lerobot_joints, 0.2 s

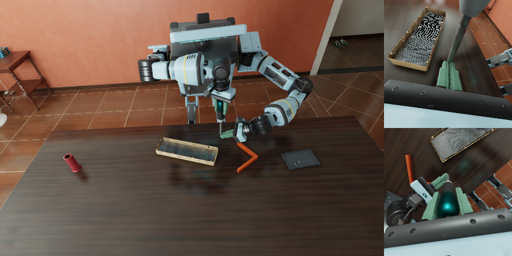R joints 144 3 -91 84 -69 93 116, 463 60 240, 0 0 -100, -57 -82 0, 34. L joints 99 47 -81 101 -51 56 -73, 466 73 74, -23 -83 -50, -96 27 0, 2. Torso joints 331. Base. Camera 1240 -22 887, -72 -5 -69, 0 100 -8
{"right_j1.pos": 143.7, "right_j2.pos": 2.9, "right_j3.pos": -91.1, "right_j4.pos": 84.1, "right_j5.pos": -69.1, "right_j6.pos": 92.6, "right_j7.pos": 116.2, "right_grip.pos": 31, "left_j1.pos": 99.3, "left_j2.pos": 46.7, "left_j3.pos": -80.7, "left_j4.pos": 100.7, "left_j5.pos": -50.6, "left_j6.pos": 55.5, "left_j7.pos": -73.2, "left_grip.pos": 2, "t1.pos": 331.3, "forward.pos": 0.0, "left.pos": 0.0, "turn_left.pos": 0.0}

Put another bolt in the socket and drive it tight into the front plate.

{"right_j1.pos": 143.9, "right_j2.pos": 2.8, "right_j3.pos": -91.0, "right_j4.pos": 84.0, "right_j5.pos": -69.0, "right_j6.pos": 92.8, "right_j7.pos": 116.0, "right_grip.pos": 18, "left_j1.pos": 99.3, "left_j2.pos": 46.8, "left_j3.pos": -80.7, "left_j4.pos": 100.8, "left_j5.pos": -50.6, "left_j6.pos": 55.5, "left_j7.pos": -73.2, "left_grip.pos": 0, "t1.pos": 331.3, "forward.pos": 0.0, "left.pos": 0.0, "turn_left.pos": 0.0}
